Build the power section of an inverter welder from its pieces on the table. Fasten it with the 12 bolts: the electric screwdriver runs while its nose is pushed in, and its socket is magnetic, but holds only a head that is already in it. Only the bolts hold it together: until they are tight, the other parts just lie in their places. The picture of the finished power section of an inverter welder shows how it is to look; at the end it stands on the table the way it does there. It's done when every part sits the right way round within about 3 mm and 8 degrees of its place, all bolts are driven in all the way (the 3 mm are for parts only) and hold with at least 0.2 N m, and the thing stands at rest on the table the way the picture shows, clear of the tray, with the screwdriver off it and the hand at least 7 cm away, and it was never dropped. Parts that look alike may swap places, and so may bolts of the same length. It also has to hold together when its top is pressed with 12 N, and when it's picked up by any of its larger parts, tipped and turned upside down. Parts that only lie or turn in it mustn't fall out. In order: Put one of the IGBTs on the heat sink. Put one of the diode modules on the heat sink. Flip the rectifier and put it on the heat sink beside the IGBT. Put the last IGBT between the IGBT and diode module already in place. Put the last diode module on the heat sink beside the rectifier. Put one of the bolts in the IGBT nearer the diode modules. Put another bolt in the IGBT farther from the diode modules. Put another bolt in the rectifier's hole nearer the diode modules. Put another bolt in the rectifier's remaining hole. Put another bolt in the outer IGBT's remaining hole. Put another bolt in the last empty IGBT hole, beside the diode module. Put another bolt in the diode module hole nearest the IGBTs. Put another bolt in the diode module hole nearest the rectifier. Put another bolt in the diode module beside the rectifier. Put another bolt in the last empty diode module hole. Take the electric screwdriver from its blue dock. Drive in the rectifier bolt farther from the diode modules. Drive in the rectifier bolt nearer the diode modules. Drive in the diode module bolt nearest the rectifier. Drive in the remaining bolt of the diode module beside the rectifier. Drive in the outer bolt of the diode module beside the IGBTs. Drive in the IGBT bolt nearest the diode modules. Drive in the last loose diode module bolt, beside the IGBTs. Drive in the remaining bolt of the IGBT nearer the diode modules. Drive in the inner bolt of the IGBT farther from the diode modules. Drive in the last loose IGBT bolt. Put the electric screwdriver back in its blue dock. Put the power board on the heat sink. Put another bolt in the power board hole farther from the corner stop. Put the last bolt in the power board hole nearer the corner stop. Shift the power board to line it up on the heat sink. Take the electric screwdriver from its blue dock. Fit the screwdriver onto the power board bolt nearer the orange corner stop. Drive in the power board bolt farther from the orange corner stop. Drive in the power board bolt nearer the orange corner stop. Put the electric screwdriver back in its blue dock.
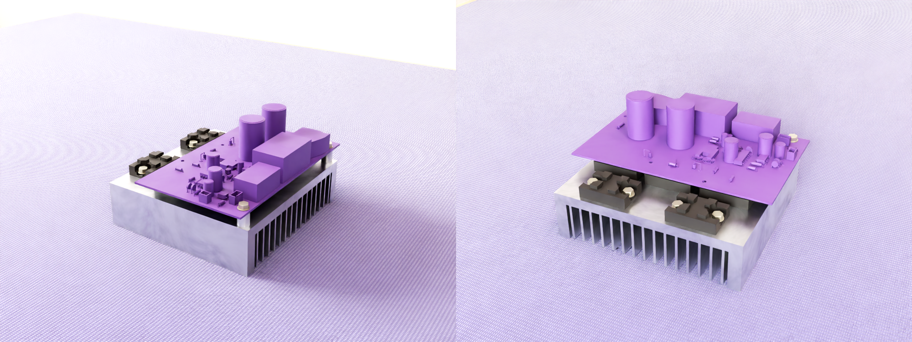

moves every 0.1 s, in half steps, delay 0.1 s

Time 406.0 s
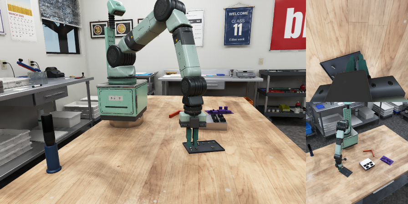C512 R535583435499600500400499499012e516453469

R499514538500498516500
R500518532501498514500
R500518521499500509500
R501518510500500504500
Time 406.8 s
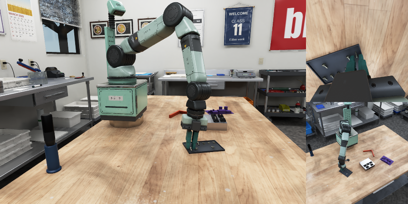C512 R535589442488599500401488498012e526458476

R500500500500500500488
hold
hold
hold
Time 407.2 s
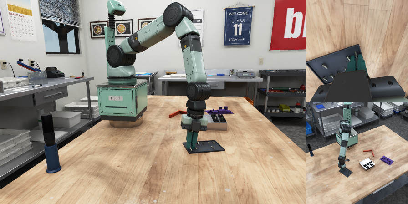C512 R535589442488599500401488498008e526458476

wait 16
R500496500
R500490500
R500480500
R504474505503500499500
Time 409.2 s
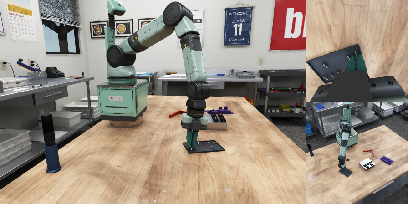C512 R535588442488599500401488498008e526458477

R513468517509502501500
R528466532516506500500
R543466550525510496500
R557468565534512494500
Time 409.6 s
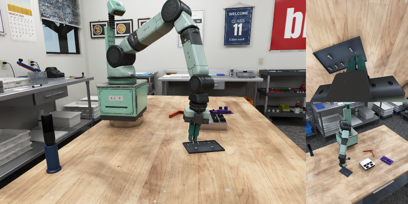C512 R539581447488599508401488500008e524453478

R567472580539514493500
R580474590542516492500
R581476591543518490500
R581478591545518489500
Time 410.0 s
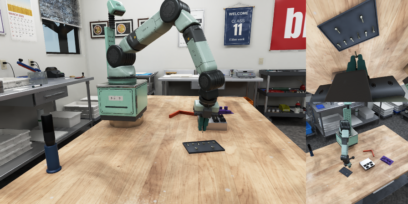C512 R553575463495594534401492508008e523453476

R581478588545518487500
R581480584545518487500
R583482585543520486500
R581484584543520486500
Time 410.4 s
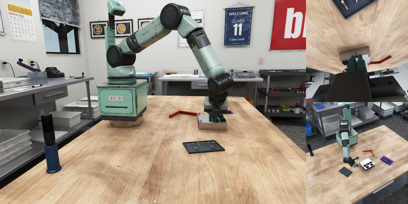C512 R569571481508579561402496518008e523458472

R577490579541520485500
R568498567537518484500
R554504554528514488500
R538508538518510492500
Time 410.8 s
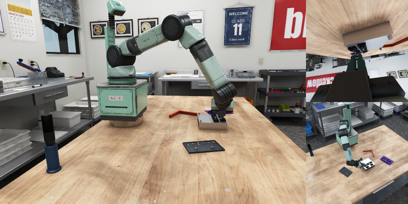C512 R584569496524558578404499530008e524468467

R522512522512506495500
R511512509
hold
hold
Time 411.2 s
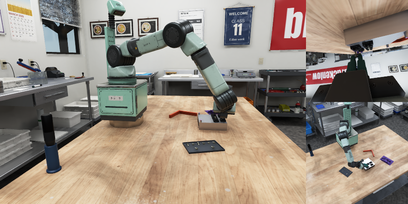C512 R588571501528552581406500533008e525475466

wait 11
R500502500
R500508500
R500514500
R500514500
